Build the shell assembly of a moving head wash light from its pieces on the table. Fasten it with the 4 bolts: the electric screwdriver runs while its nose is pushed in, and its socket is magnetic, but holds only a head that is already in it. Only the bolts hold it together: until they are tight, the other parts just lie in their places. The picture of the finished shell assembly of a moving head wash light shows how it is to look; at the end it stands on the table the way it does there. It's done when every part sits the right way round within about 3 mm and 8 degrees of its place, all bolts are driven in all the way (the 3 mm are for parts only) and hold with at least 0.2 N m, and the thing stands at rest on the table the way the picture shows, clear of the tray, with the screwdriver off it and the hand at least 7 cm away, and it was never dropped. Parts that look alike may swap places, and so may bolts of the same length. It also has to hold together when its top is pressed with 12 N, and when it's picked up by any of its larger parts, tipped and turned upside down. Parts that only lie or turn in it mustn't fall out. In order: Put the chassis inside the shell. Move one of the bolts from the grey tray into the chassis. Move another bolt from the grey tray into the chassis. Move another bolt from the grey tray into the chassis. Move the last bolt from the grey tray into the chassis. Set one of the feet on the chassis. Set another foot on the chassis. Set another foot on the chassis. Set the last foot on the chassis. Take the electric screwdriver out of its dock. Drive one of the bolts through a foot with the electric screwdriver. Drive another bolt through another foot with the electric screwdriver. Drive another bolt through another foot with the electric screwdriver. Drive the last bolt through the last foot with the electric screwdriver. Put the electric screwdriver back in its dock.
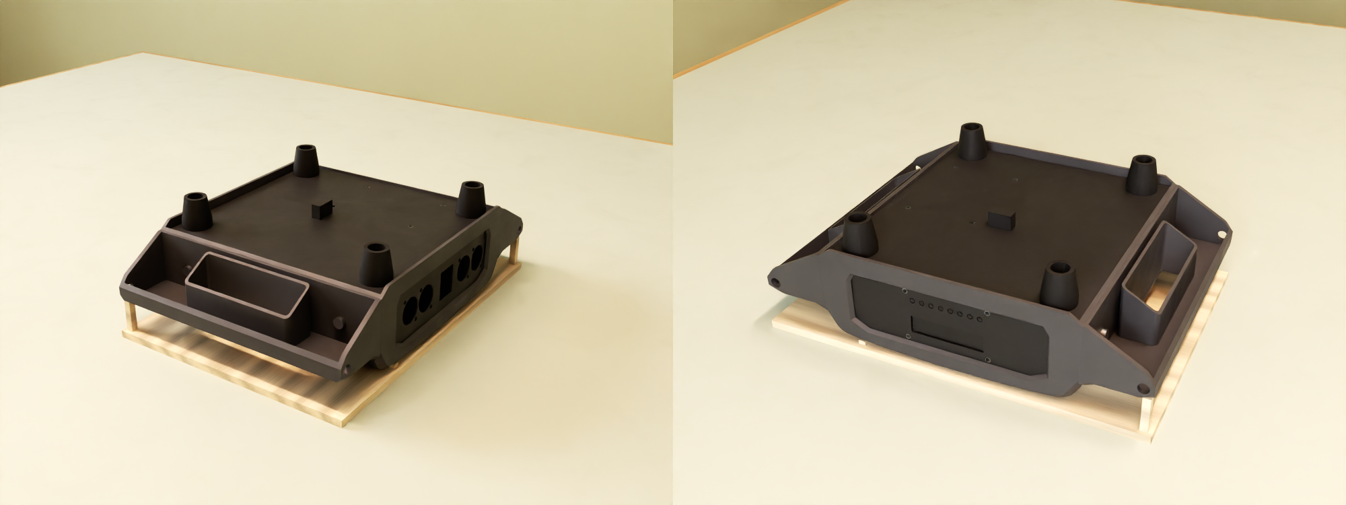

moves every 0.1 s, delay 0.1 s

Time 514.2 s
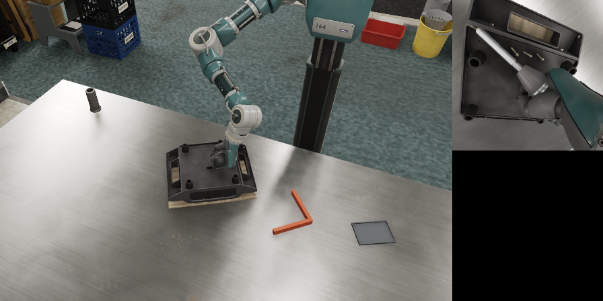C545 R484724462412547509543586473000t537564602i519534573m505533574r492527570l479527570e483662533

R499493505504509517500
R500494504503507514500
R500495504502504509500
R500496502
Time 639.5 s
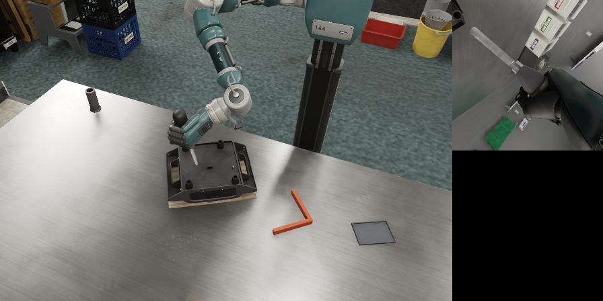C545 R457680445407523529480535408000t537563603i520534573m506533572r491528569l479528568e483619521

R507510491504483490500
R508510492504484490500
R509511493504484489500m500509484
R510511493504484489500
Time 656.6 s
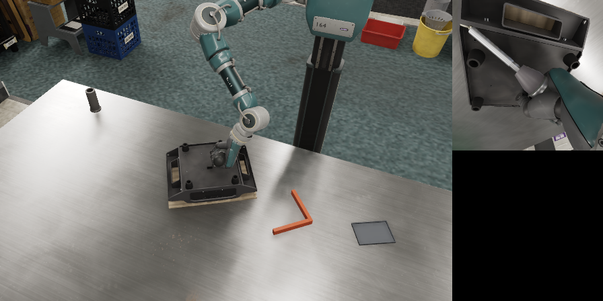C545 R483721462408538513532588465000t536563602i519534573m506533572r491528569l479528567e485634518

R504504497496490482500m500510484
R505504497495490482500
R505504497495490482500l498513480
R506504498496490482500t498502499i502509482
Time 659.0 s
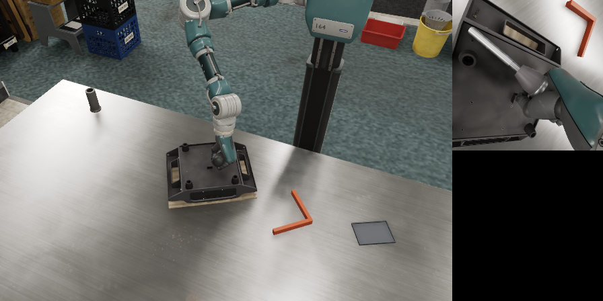C545 R486727459432572488572563471000t536563602i520534573m505533572r491528569l479528567e475633534

R497492504504510517500
R499492505504510517500i501509482
R499492506504510516500
R500493505504510516500
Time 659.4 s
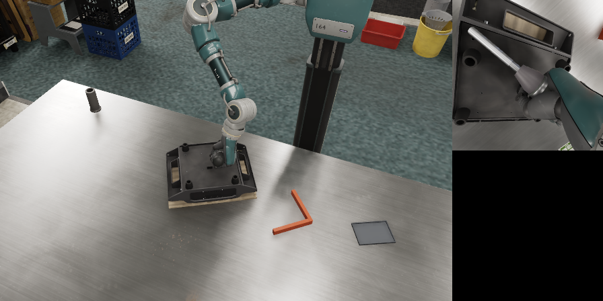C545 R484723461415553502549580466000t536563602i519534573m505533572r491528569l479528567e479631526

R499493505504510517500
R500493506505509517500l498513480
R500492505505509516500i502509482
R501492504504509516500m501510485e518515483
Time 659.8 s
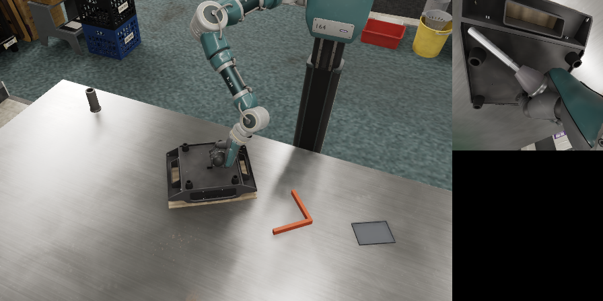C545 R482720463406530516524591466000t536563603i519534573m505533572r491528568l479528567e486633517

R502493504504510517500
R502494504503509514500r499513484
R502495502502505509500
R502495501501503505500
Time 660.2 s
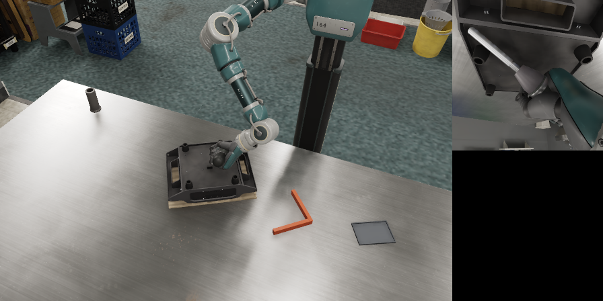C545 R482717465405508530499595468000t536563603i519534573m506533572r492528567l479528567e494638511

R501496500r499513485
R501496497m500510485
R503495495r498513485
R504496495
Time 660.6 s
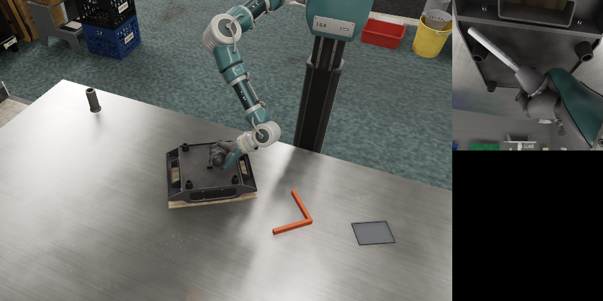C545 R482715464405505531495595469000t536563603i519534573m506533572r492528568l479528567e496638509

R503497497
hold
Rr498513486
hold
Rm499509484l499513480
R501498500500500499500
Rr499513486
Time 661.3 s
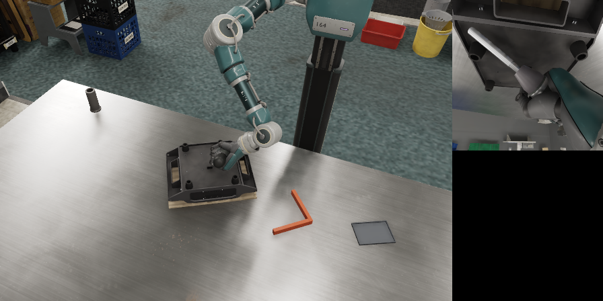C545 R483715463405505531495595469000t536563603i519534573m505533572r491528568l479528567e497638508

hold
R502499501
hold
hold
Rm500509484
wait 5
Rm501509484l498512480
hold
hold
Rr498513487
hold
hold
hold
Rm500509484
hold
Ri503509482
Rl499513479
hold
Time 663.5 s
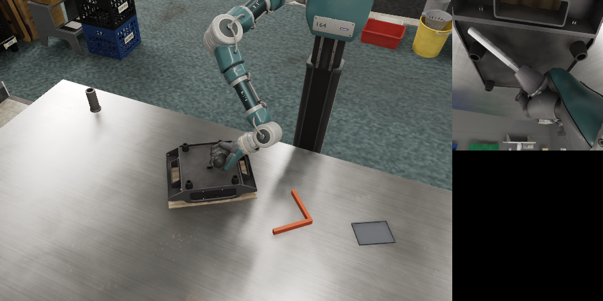C545 R483715463405505531495595470000t536563603i520534573m506533572r491528568l479528567e497638508

hold
hold
Ri502509482
Rr499512485
hold
hold
Rm499510484
hold
Rr498512484
Rl499513480
hold
hold
Rr499512484
hold
Rm500510485
Ri501509482
hold
Rr499512483l498513480
hold
hold
Ri502509482
Rm501510484
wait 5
Rm500510485
hold
Rl499513480
hold
hold
hold
Rr498511482
Rm499510484
hold
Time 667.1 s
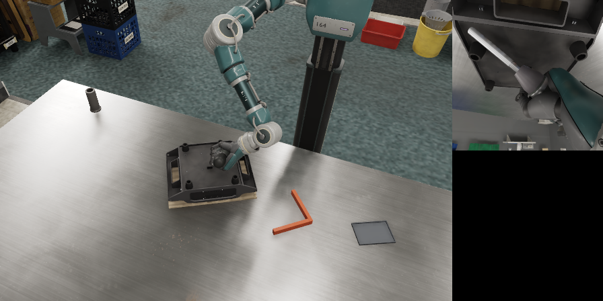C545 R483715463405505531495595470000t536563603i519534573m506533572r491529569l479528567e497638508

hold
Rr499513484
hold
Rr499513485
hold
Rm500510484
hold
hold
Rr498513485l498513480
hold
Rr498513486
hold
Rm501510484
hold
hold
hold
hold
Rr499513486
hold
hold
Ri503509482
Rm500509484
Rl499513480
hold
hold
hold
Ri502509482r498513487
hold
Rm499510485
hold
hold
hold
Rm500509484
hold
hold
hold
hold
Rl498512480
Ri501509482
hold
hold
Rl499513480
Rm501509484
hold
hold
Ri502508482r499513486
hold
hold
Rm500509484
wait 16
Rr498513486
Ri502508482
Rm499509484
hold
hold
hold
Rm500509484
hold
hold
hold
hold
hold
hold
R501497501m501509484
R501495501
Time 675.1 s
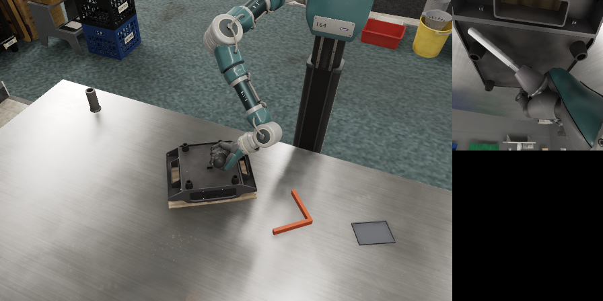C545 R483715463405505531495595470000t536563603i519534573m505533572r491528568l479528567e497638508

R502491501
R503487501
R503486501
R502488501
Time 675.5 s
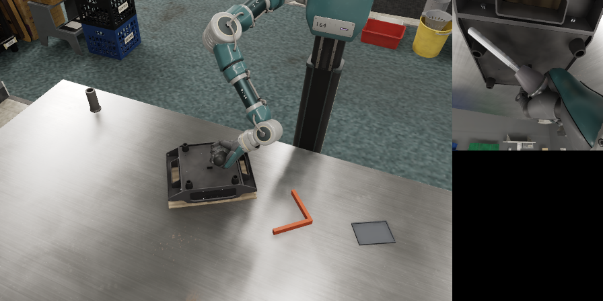C545 R483712463405505531495595470000t536563603i519534573m506533572r491528568l479528567e496636509

R502492501
Rr499513487
Rm500509483
hold
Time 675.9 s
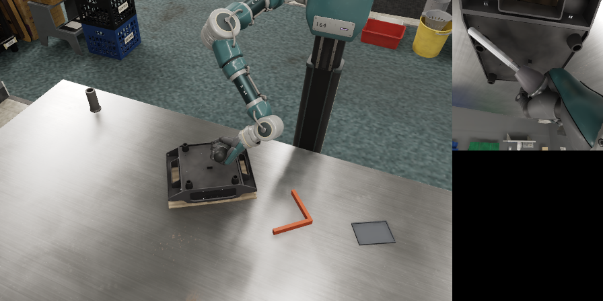C545 R483709463405505531495595470000t536563603i519534573m506533572r492528568l479528567e495634509

hold
hold
hold
hold
hold
hold
hold
hold
Rr498513486
hold
hold
hold
Rm499509484
hold
hold
Rm500509484l498512480
hold
hold
hold
hold
hold
hold
hold
Rl499513479
hold
hold
Rm501509484
hold
hold
hold
hold
hold
hold
hold
Rm500509484
hold
Rr499513487
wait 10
Rm499510485
hold
hold
hold
Rm500509484
Rl499513480
Rr498513486
hold
hold
hold
hold
hold
hold
Rm501509484
hold
hold
hold
Ri503508481
Rm500509484
hold
Rl498512480
hold
Ri502508482
hold
hold
hold
hold
hold
R502499501499500499500
R505498502498499498500
R511498505498498497500l499513479
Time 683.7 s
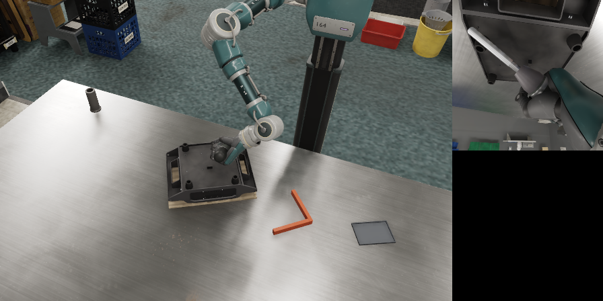C545 R483709463405506531496595469000t536563603i520534573m506533572r491528568l479528567e495634509

R521497509496497496500
R529498511494496494500
R532498512494496493500
R530498512494496494500i501508482m499509484
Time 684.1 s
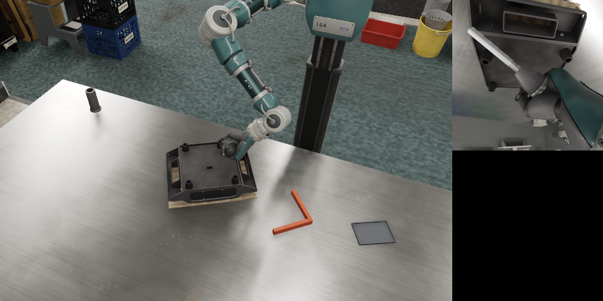C545 R492709466404514525504593463000t536563603i520534573m506533572r491528568l479528567e493633511

R522498509496497496500e498496501
R514498506497498497500
Rm500509484
hold
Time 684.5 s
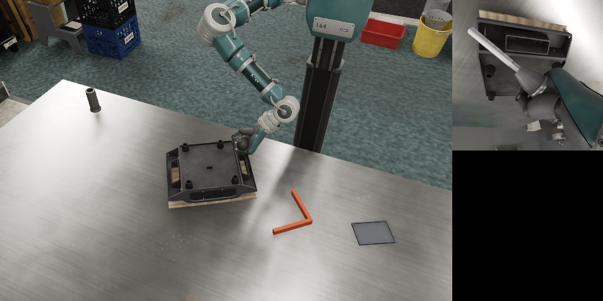C545 R500709470404520520510591459000t536563603i519534573m505533572r491528568l479528567e492632511

R501499501
R502499501r499513487
R502499501500500499500
hold
hold
hold
hold
Ri502508482l499513480
hold
Rm501509484
hold
hold
hold
Rm500509484
Rr498513486
hold
hold
Rl498512480
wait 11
Rl499513479
hold
Rm499509484
hold
hold
hold
hold
hold
Rm500509483
hold
Rr499513487
hold
hold
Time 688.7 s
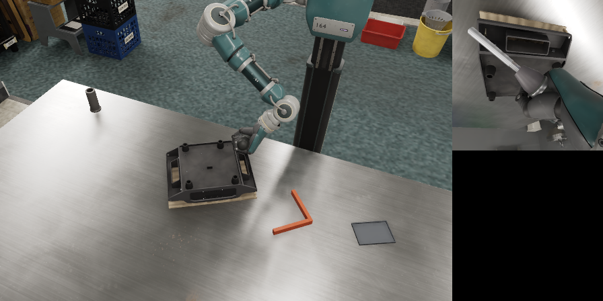C545 R500709470404520521510591459000t536563603i519534573m505533572r492528568l479528567e491632512

Rm501509484
hold
hold
Rl499513480
Rm500509484
hold
hold
hold
hold
hold
Rr498513486
hold
hold
hold
hold
Rl498512480
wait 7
Rm499509484
hold
Rl499513480
hold
hold
Rm500509484
hold
Rr499513487
hold
hold
hold
R502497500
R502491500m501509484
R502483501e500484500
R501475501e501475500
R501471500e501471500
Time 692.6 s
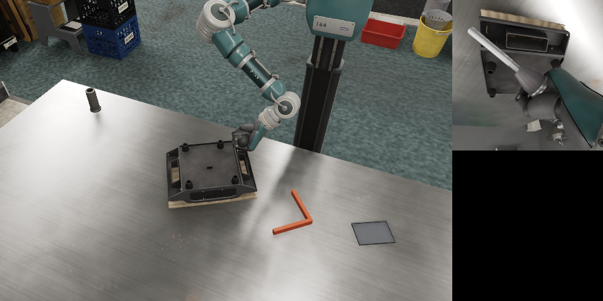C545 R500704470404520521510591459000t536563603i519534573m506533572r492528568l479528567e491629512

R501472500e501474500
R501476501e501477501
R502483501
R502492501
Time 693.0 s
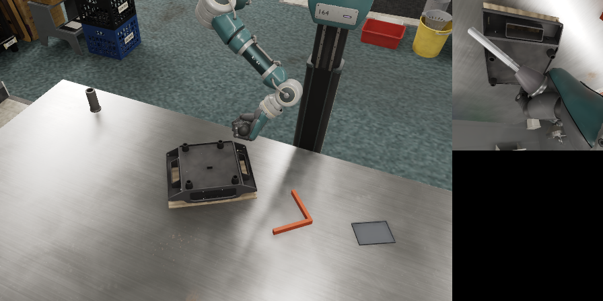C545 R500694470404520521510591459000t536563603i519534573m506533572r492528568l479528567e491617512

Rm500510485
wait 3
Rr498513486
hold
hold
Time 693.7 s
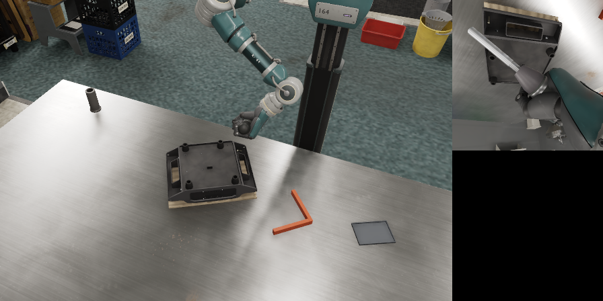C545 R500693470404520521510591459000t536563603i519534573m506533572r491528568l479528567e491616512

hold
R501498501499500500500
R501497502497500500500
R501497504493499500500m499509484
R500496507489499501500
R499495510486499502500
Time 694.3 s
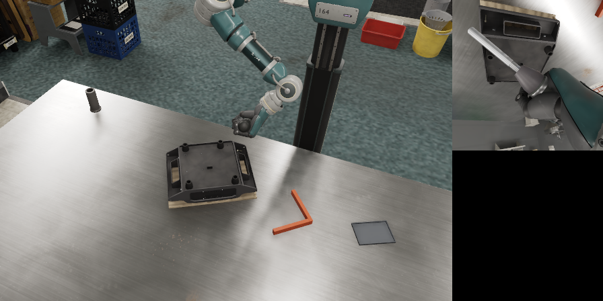C545 R500692470404520519510588453000t536563603i519534573m505533572r491528568l479528567e490616513

R498495511484499503500
R498496512482499503500m500509484
R498497512482498503500
R499498513482498503500i502509482
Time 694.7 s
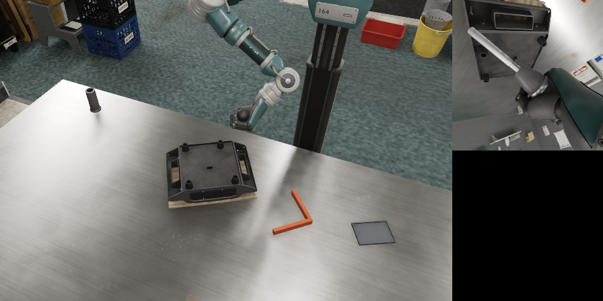C545 R498691475403520512507575434000t536563603i519534573m505533572r491528568l479528567e486616517

R500499514482499503500e494504507
R501499514482499503500
R501499514483498503500
R500500515482499503500
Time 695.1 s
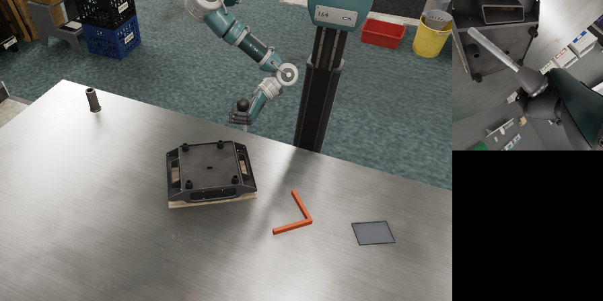C545 R498691480402518505506555417000t536563603i519534573m505533572r491528568l479528567e483618520

R498503517482499503500
R498504517483498503500e494522514
R498505516483498504500m501509484e493527518
R499509515484499503500e495530519
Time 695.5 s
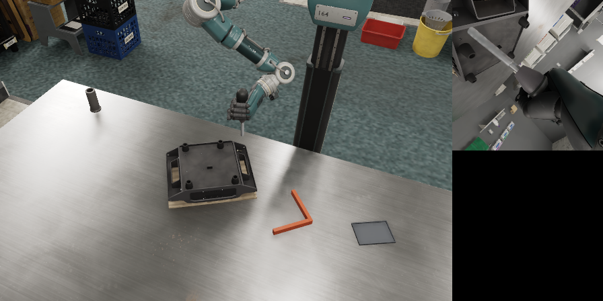C545 R496692486401514499506533406000t536563603i519534573m505533572r491528568l479528567e481624524

R500514513487499502500e493538529
R499519509492499501500e494541534
R498523506e498534527
R500521502m500509484e502523516
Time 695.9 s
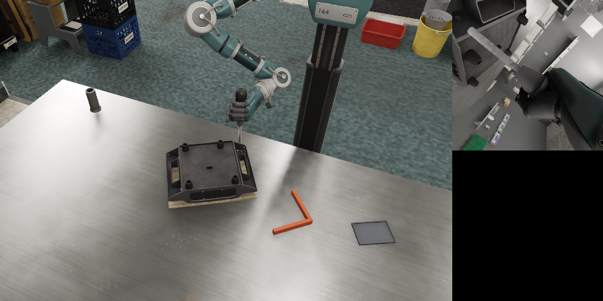C545 R495699491401511496506517402000t536563603i519534573m506533572r491528568l479528567e478639535

R502516500
R503509500r499513487e502509506
hold
R501499501
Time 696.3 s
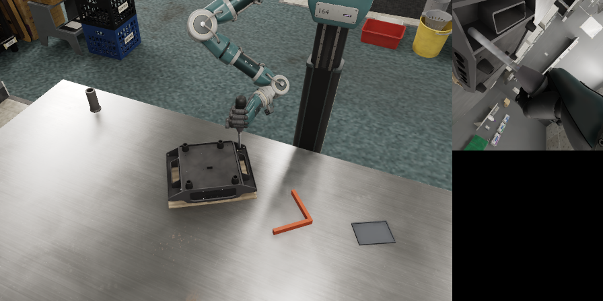C545 R495705491401510495506517402000t536563603i519534573m506533572r491528568l479528567e479647539

hold
hold
hold
hold
hold
hold
Rl498512479
hold
hold
hold
Rr498513487
Rm499509484
hold
hold
Rm500509484
hold
Rl499513480
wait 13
Rm501509484
hold
hold
hold
hold
Rm500509484
hold
hold
hold
hold
hold
hold
hold
Rr499513486
hold
hold
hold
hold
Rm499509484
hold
hold
hold
Rr498513487
hold
hold
Rm500509484
hold
hold
hold
hold
hold
Rm501509483
hold
hold
R501500501
R500502501m500509484e500504505
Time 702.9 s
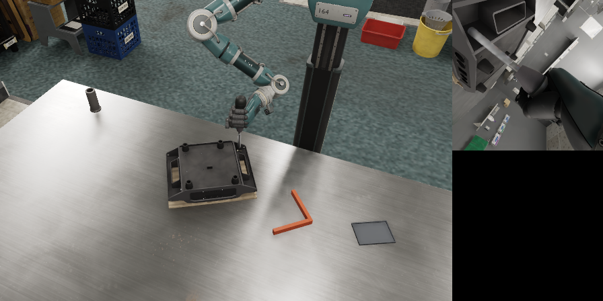C545 R495705491401510495506518402000t536563603i519534573m506533572r491528568l479528567e479647540

R500504502r499513487
R499504503e500506509
R499504503
R499504502e500507510
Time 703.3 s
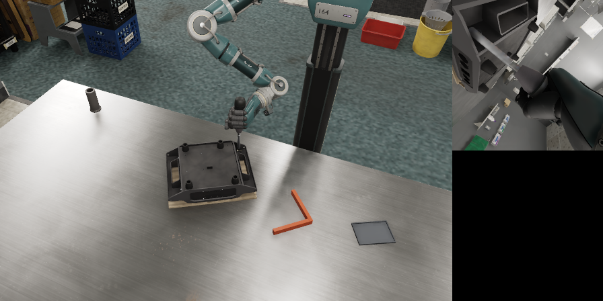C545 R495707491401510495506517402000t536563603i519534573m506533572r492528568l479528567e479649542

R500503501
R501503501e501507509
R501502500
R501502501e501506508
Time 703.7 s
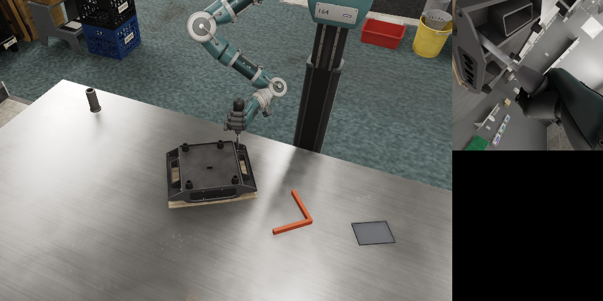C545 R494709492401510495506518402000t536563603i519534573m506533572r492528568l479528567e479651545

R501501501
R501501501e501506509
R501501500
Rr498513487
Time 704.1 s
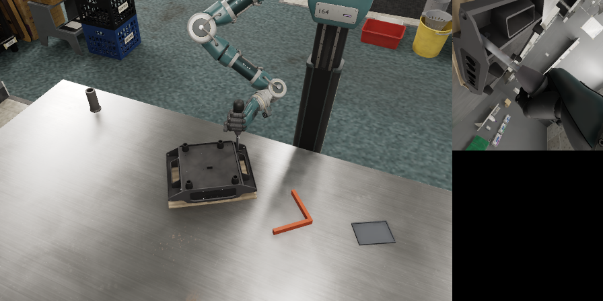C545 R494710492401510495506518402000t536563603i519534573m506533572r492528568l479528567e479654547

R501502501
R502501500500500500500
Rm499509484
Rl498512479
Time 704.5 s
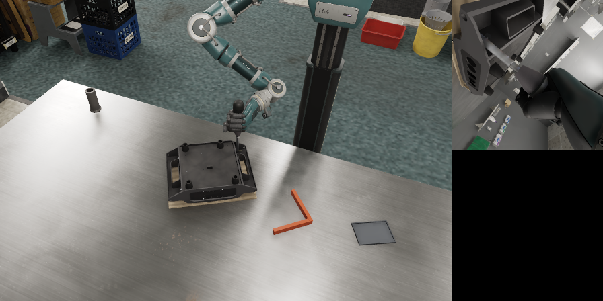C545 R494710492401511495506517402000t536563603i519534573m506533572r491528568l479528567e479654548

hold
hold
hold
Rm500509484
hold
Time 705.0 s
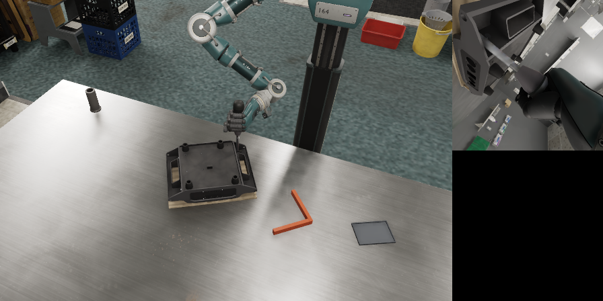C545 R494710492401511495506517402000t536563603i519534573m505533572r491528568l478528567e479654548

Ri502509483
hold
Rl499513480
Rm501509484
hold
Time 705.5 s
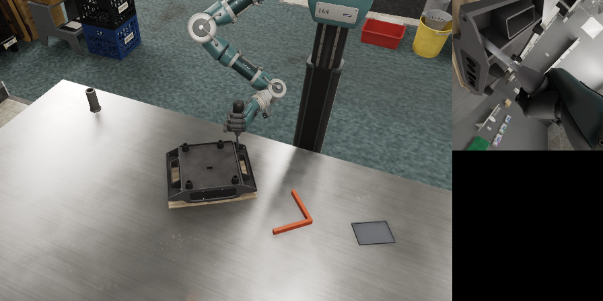C545 R494710491401511495506517402000t536563603i519534573m505533572r491528568l479528567e479654548

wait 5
Rr499513487
hold
hold
Rm500510485
hold
hold
hold
R501501501
hold
Ri502509482
hold
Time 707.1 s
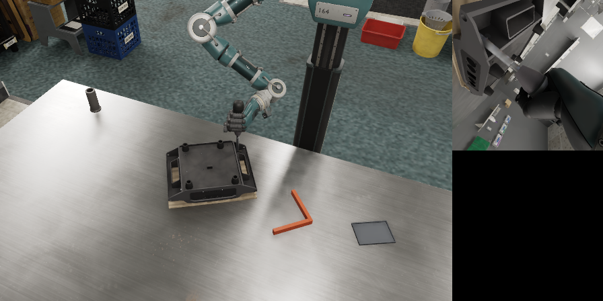C545 R494710492401511495507517402000t536563603i519534573m506533572r492528568l479528567e479654548

hold
hold
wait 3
Rl499513479
Rm499509484
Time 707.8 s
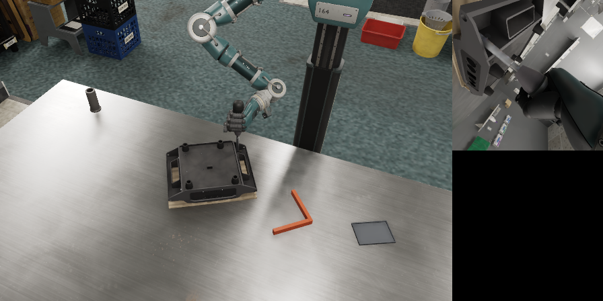C545 R494710492401511495507517402000t536563603i519534573m506533572r492528568l479528567e479654548

Rr498513487
hold
hold
Rm500509484
hold
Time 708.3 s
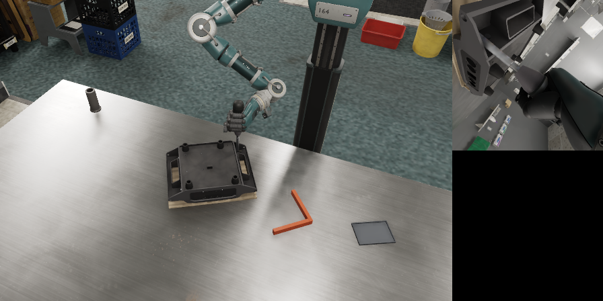C545 R494710492401511495507517402000t536563603i519534573m505533572r491528568l479528567e479654548

hold
hold
hold
hold
hold
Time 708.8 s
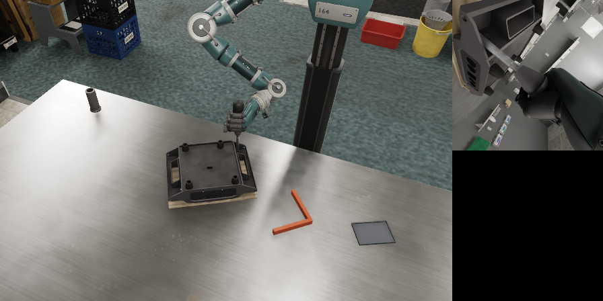C545 R494710492401511495507517402000t536563603i519534573m505533572r491528568l479528567e479654548

Rl499513480
Rm501509484
hold
hold
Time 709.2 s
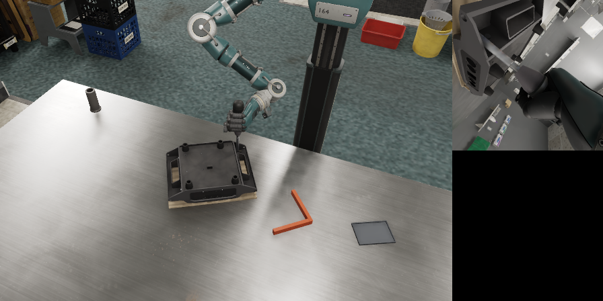C545 R494710492401511495507517402000t536563603i519534573m506533572r491528568l479528567e479654548

Rr499513487
hold
hold
Rm500509484
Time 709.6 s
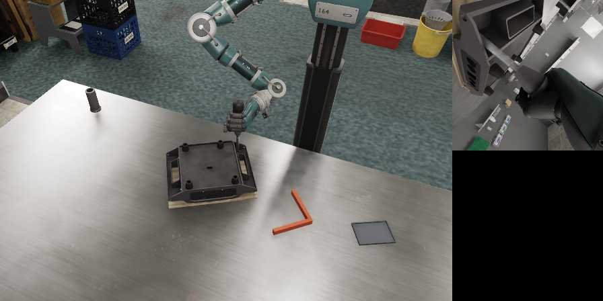C545 R494710492401511495507517402000t536563603i519534573m506533572r492528568l479528567e479654548

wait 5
Rl498512480
hold
hold
hold
Rl499513480
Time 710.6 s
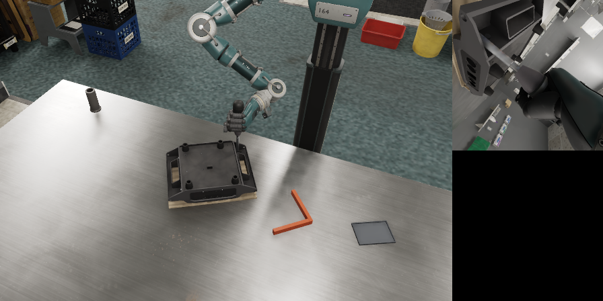C545 R494710492401511495507517402000t536563603i519534573m506533572r492528568l479528567e479654548

hold
Rr498513487
R502500500500499501500
R502500498500493501500
R502499496500487501500
R503500494500485500500
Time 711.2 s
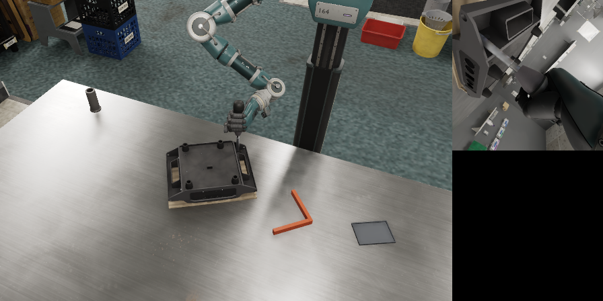C545 R494710490401511489513517402000t536563603i519534573m506533572r491528568l479528567e478653549

R503500493500484500500
R503500492500484501500
R503500492499484501500
R503500492499484500500
